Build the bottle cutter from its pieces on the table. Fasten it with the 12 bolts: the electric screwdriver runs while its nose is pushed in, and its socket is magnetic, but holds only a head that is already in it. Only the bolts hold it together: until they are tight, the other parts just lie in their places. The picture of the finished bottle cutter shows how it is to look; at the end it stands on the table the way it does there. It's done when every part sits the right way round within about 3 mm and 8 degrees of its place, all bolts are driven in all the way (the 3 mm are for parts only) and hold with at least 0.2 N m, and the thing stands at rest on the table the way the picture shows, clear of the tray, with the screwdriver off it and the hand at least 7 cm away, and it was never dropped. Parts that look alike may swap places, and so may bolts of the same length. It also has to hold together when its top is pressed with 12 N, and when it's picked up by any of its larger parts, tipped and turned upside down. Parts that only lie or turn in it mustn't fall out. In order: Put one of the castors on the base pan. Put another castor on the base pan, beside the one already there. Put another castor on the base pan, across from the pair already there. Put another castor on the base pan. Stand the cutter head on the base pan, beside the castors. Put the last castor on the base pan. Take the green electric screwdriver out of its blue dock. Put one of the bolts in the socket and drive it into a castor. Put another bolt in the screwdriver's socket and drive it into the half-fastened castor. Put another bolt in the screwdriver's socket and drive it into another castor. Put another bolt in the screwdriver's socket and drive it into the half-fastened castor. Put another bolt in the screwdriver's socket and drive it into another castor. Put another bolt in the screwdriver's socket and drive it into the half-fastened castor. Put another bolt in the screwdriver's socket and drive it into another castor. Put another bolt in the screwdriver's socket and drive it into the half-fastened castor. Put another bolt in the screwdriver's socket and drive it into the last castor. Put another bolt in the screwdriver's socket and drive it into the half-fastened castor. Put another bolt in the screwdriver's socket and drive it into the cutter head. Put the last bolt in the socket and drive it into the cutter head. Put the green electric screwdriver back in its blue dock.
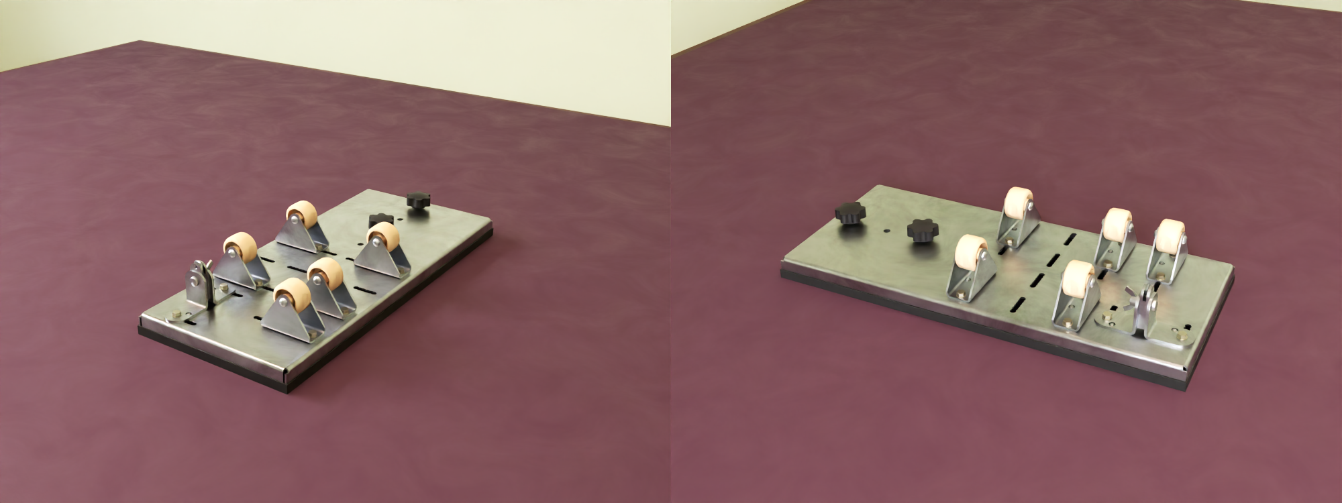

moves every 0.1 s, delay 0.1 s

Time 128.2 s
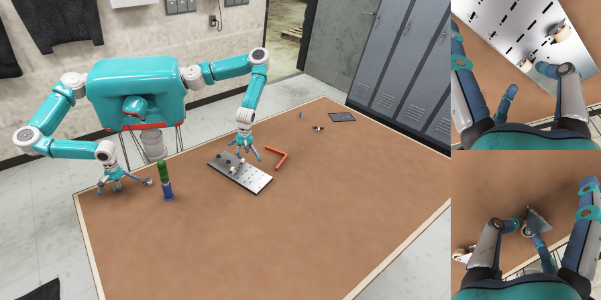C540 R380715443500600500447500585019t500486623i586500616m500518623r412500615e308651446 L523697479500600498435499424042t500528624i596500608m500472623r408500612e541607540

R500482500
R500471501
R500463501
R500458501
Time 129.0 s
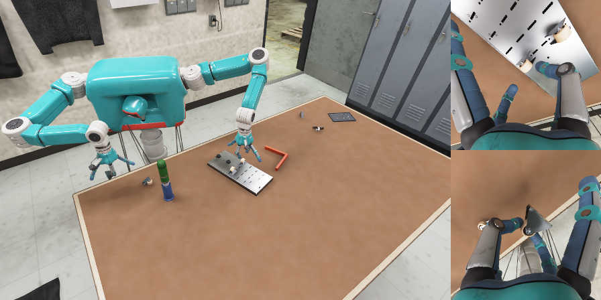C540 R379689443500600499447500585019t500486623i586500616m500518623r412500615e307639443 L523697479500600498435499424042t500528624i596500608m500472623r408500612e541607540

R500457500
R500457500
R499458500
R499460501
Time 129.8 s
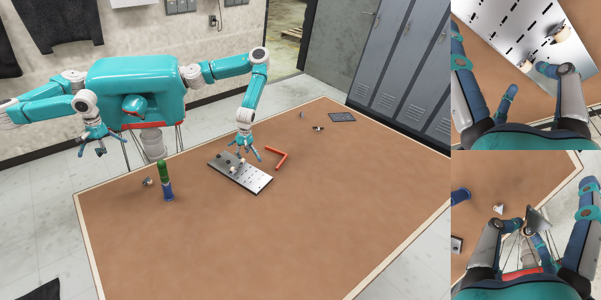C540 R379659443500600499447500585019t500486623i586500616m500518623r413500616e308617442 L523697479500600498435499424042t500528624i596500608m500472623r408500612e541606539

R500491500
R500495501
hold
hold
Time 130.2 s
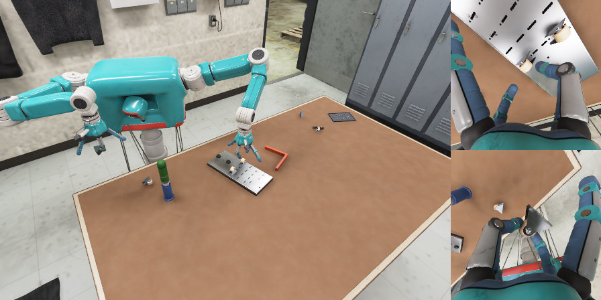C540 R379656443500600500447500585019t500486623i586500616m500518623r414500616e308615442 L523697479500600498435499424042t500528624i596500608m500472623r408500612e541607540

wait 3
B500500501
R502498501500499500500 L501498503 B500500505
R504498500 L503498506500499500500 B499500511
R507498500500498500500 L504499510500498500500 B499501518
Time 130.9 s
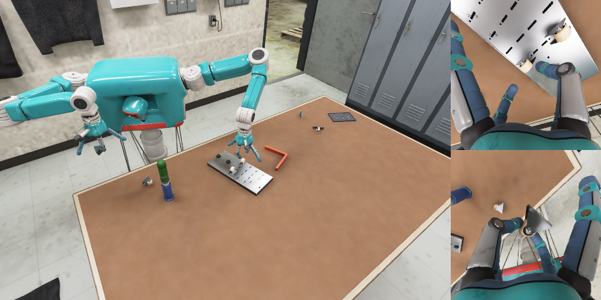C540 R380656442500600500446500584019t500486623i586500616m500518623r414500616e308615442 L524697479500600498435499424042t500528624i596500608m500472623r408500612e541607541

R509498501499497500500 L505499514499497500500 B499501524
R510499500499497500500 L506499514499497500500 B498502528
R509499500500498500500 L506499512500497500500 B497503533
R509498501500498500500 L505498512 B497503539
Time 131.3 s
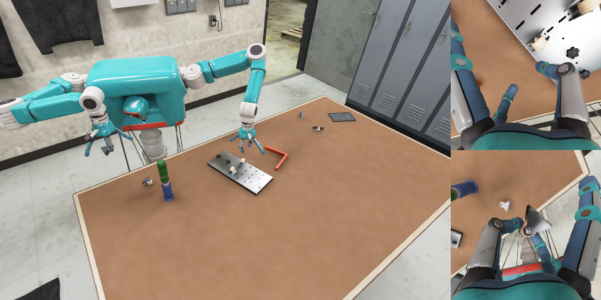C540 R388656442500600499439500579019t500486623i586500616m500518623r414500616e317615437 L528697492501600498442498418042t500528624i596500608m500472623r408500612e538605555

R510498501500497500500 L505498512500498500500 B497505544
R510499501500497500500 L505499512500497500500 B496506548
R509499502500498500500 L505499511 B495507552
R509498503500498500500 L504498511500498500500 B495509557
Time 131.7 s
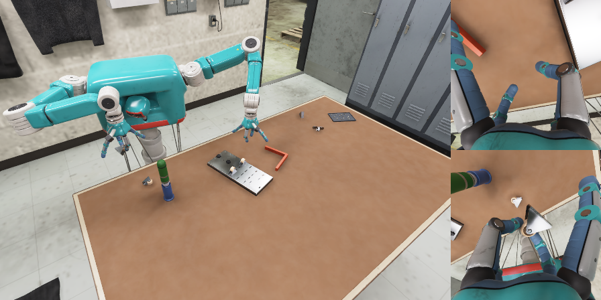C540 R403656443500600499427500568019t500486623i586500616m500518623r414500616e333615429 L533697514501600498456499410042t500528624i596500608m500472623r408500612e532604577

R511498503500498500500 L504498513500498500500 B494510562
R511498503500498500500 L504499513500498501500 B494512566
R509498504500498499500 L503499513500498500500 B493514571
R510499505500498499500 L503499513500498500500 B493516574
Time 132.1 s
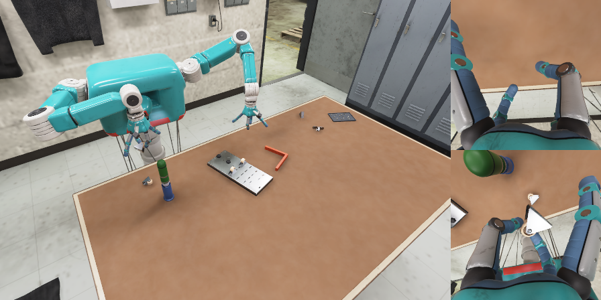C540 R421656448500600500415500553019t500486623i586500616m500518623r414500616e355614422 L534697544501600498474499403042t500528624i596500608m500472623r408500612e519603604

R509499505500498500500 L503498511500498500500 B493518578
R509498506 L503498513500498500500 B493520582
R508498506500498500500 L502499512500498500500 B493522584
R507498507 L501499511 B494525588
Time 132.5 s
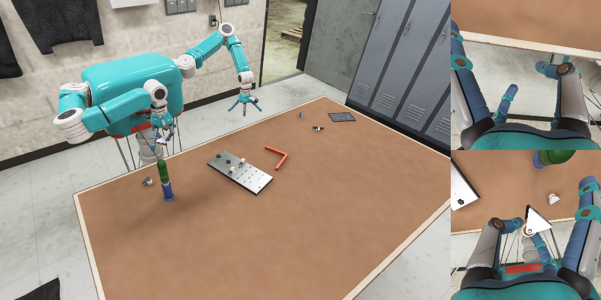C540 R441656459500600500405500531019t500486623i586500616m500518623r414500616e382614419 L529697579501600499498499400042t500528624i596500608m500472623r408500612e498601631

R508499507500498500500m500494498 L501499511500499500500 B494527592
R507499508 L500498511500498500500 B495529594
R505498507500499500500 L499498510 B496531598
R505498508500499500500 L498499511500498500500 B498533601
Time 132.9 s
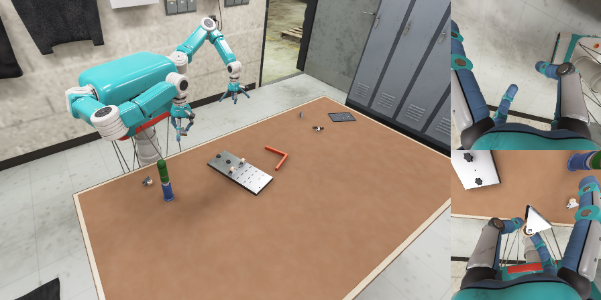C540 R457656477500600500400500507019t500486623i586500616m500517623r414500616e409614424 L513697614501600499523498403042t500528624i596500608m500472623r408500612e469600655

R505499507500499500500 L498499509 B500535599
R502499505 L501499505 B501537591
R498498498500502499500 L508498497500502500500 B501540578
R497498493500503499500 L515498491500504500500 B500542573
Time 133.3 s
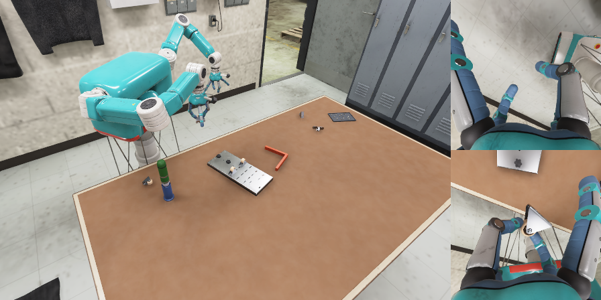C540 R472656502500600500403500475019t500486623i586500616m500517623r414500616e443614437 L482697651502600499552498415042t500528624i596500608m500472623r408500612e427599672

R498499495500503500500 L514498495 B499544576
R499499502 L505499502 B499546580
R499498507500500500500 L498499506 B499548581
R499498507 L498499506 B499551574
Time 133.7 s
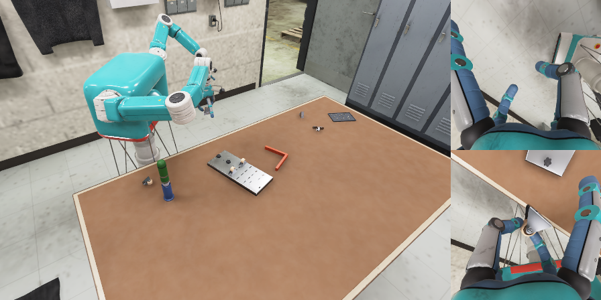C540 R478656520500600500410500456019t500486623i586500616m500517623r414500616e465614450 L458697668502600499569498427042t500528624i596500608m500472623r408500612e398601677

R500499500500501500500 L508498502500502500500 B499554560
R500499494500503500500 L516498499501504500500 B498556557
R499498496500503500500 L512498501 B498558556
R499498500500502500500 L509499503500502500500 B498561551
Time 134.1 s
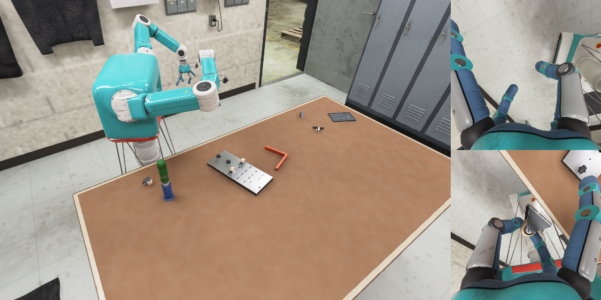C540 R480656542501600500423500436018t500486623i586500616m500517623r413500616e485614471 L426697681502600500583499444042t500528624i596500608m500472623r408500612e366601675

R498498500500502500500 L507499503 B498563546
R499499498500502500500 L509499503500502500500 B497565542
R500499497500502500500 L509498502500502500500 B496567538
R499498498500502500500 L508498502500502500500 B496569537
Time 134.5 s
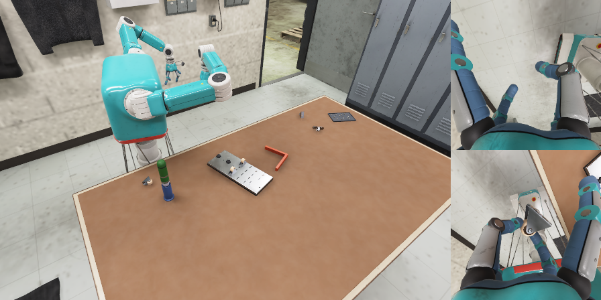C540 R478656559501600500434500425018t500486623i586500616m500517623r413500616e498614490 L403697687502600501591499459042t500528624i596500608m500472623r408500612e344603669

R499498500 L504498503 B495570538
R497498502 L500499504 B496572532
R500499498500502500500 L507499503500502499500 B496574524
R501499496 L509498503500503500500 B496575520
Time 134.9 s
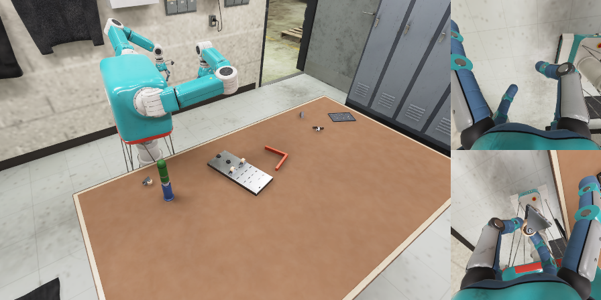C540 R475656571501600500444500417018t500486623i586500616m500517623r413500616e504614506 L384697688502600501596499471042t500528624i596500608m500472623r408500612e328603662

R502499494500503500500 L512498504500503500500 B496576511
R502498494500503500500 L514499504500503500500 B496578505
R502498493500503500500 L516499503500503500500 B495579502
B494578508
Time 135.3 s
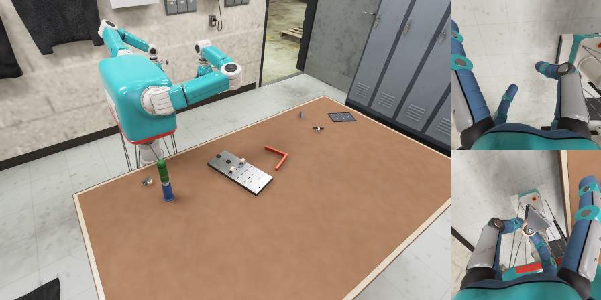C540 R474656575500600500447500415018t500486623i586500616m500517623r413500616e508614513 L378697689502600500597498474042t500528624i596500608m500472623r408500612e323605659

R496498502500499500500 L490498499501499500500 B493577527
R492498509500497500500 L478498498500497500500 B496577529
R494499508500497500500 L481499498500497500500 B501577524
R500498499500500499500 L503499501500500500500 B512579495
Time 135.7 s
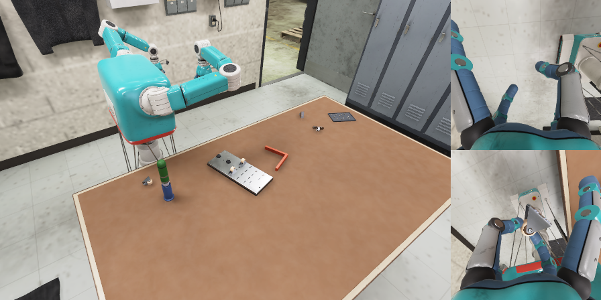C540 R471656577500600500450500413018t500486623i586500616m500517623r413500616e507614516 L371697688501600501597499477042t500528624i596500608m500472623r408500612e318604656

R513500487500506500500 L534500506500506500500 B519578479
R515500482500507501500 L540498505500507500500 B524578478
R506498487500504500500 L524498502500504500500 B531577478
R500497494500502500500 L509498501 B539576478
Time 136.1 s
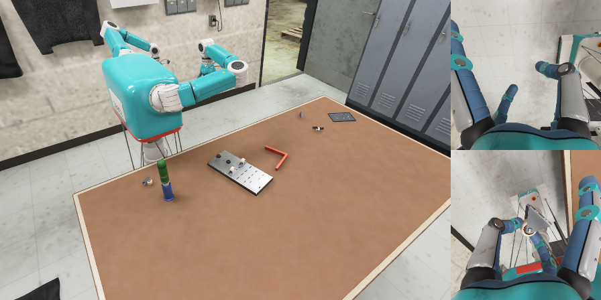C540 R479656581500600500448500414018t500486623i586500616m500517623r413500616e517614520 L382697693502600501597498475042t500528624i596500608m500472623r408500612e325607662

R502499497m500494497 L505499500500501500500 B546575477
R504500498 L505499500 B553575477
L502499499 B559574477
R500498499 L501499499 B564572477
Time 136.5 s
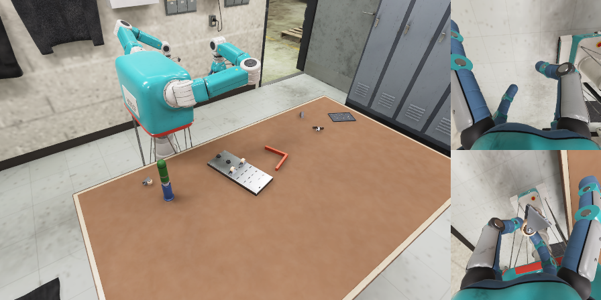C540 R494656590500600500447500415018t500486623i586500616m500517623r413500616e533614529 L400697704502600501596498474042t500528624i596500608m500472623r408500612e342608675

R501498498m500495498 L501499498 B568571477
R502498498 L502498498 B571570477
R502499498 L502498498 B573569477
R500498497 L500498497 B576568477
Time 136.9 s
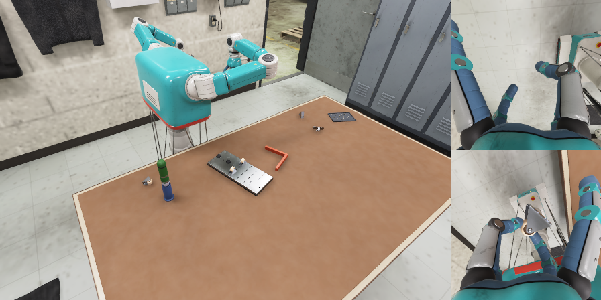C540 R517656605500600500447500415018t500486623i586500616m500517623r413500616e555614545 L422697720502600501596498474042t500528624i596500608m500472623r408500612e364608691

R501499498 L501499498 B576566477
R502499498 L502499498 B575565477
R501498497 L501498497 B573564477
R500497496 L500497496 B572563477
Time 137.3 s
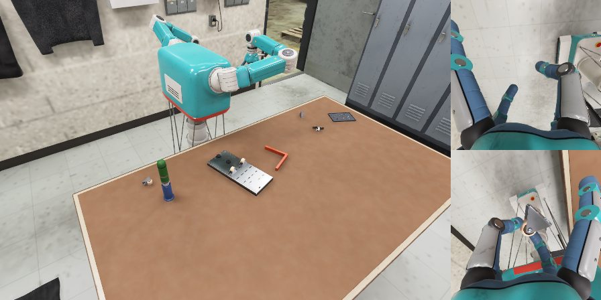C540 R543656623500600500447500415018t500486623i586500616m500517623r413500616e581614562 L448697738502600501597498474042t500528624i596500608m500472623r408500612e390608710

R500498497 L501498497 B569562477
R501498497 L501499497 B566561477
R500498497 L500498497 B562560477
R501498497 L501498497 B557559477
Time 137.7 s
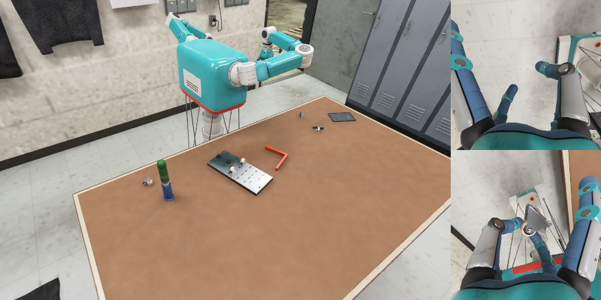C540 R567656639500600500447500415018t500486623i586500616m500517623r413500616e605614578 L472697753502600501597498474042t500528624i596500608m500472623r408500612e413608727

R500498496 B552558477
R500498497 L500498497 B545557477
R500498497 L500498497 B538557477
R499498497 L500498497 B532556477
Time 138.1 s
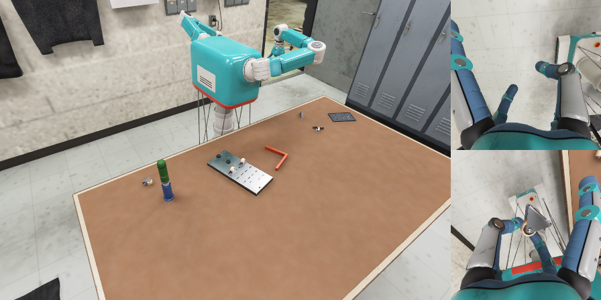C540 R585656651500600500447500415018t500486623i586500616m500517623r413500616e622614590 L490697765502600501597499474042t500528624i596500608m500472623r408500612e430608739

R499498497 B525556477
L500499498 B517556477
R499498497
R499498496500501499500 L500498497 B504556472
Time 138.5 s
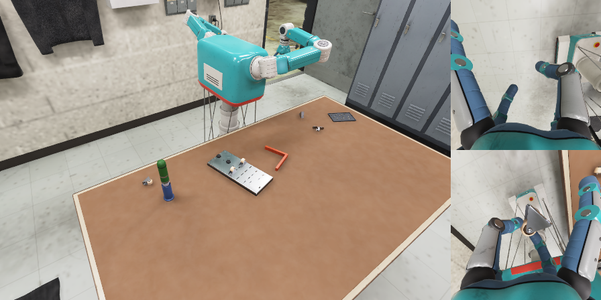C540 R594656657500600500447500415018t500486623i586500616m500517623r413500616e631614595 L499697771502600501597499474042t500528624i596500608m500472623r408500612e439608745

R500498495 L505498497500501500500 B501554478
R499499501500499500500 L495499498500499500500 B500553483
R498498500500499500500 L496499498500500500500 B499552473
R500498493500501500500 L504498496500501500500 B498551465
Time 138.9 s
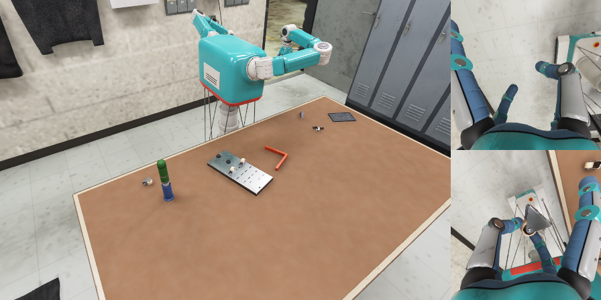C540 R596656648501600500439500421018t500486623i586500616m500517623r413500616e627614584 L512697771502600501594498465042t500528624i596500608m500472623r408500612e450608752

R504498487500503500500 L515498495500503500500 B497550458
R504499487500503500500 L517498495500503500500 B497548451
R502498487500503500500 L517498494500503500500 B496547444
R501498486500503500500 L518499492500503500500e517501504 B494545434
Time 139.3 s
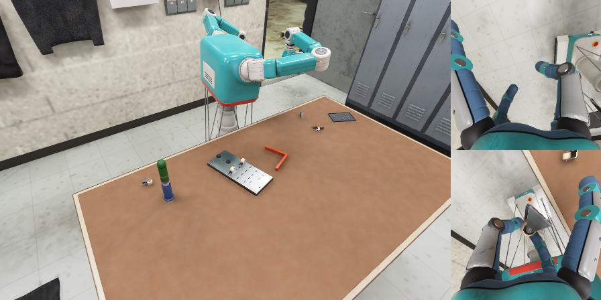C540 R598656631501600500426500433018t500486623i586500616m500517623r412500616e619614563 L537697766502600500586498449042t500528624i596500608m500472623r408500612e472609761

R502499483500504500500 L520498489500504500500 B493542431
R500499486 L512498490 B491539438
R499498495500500500500 L498499495 B491535441
R500498496 L495499495500499500500 B492532443
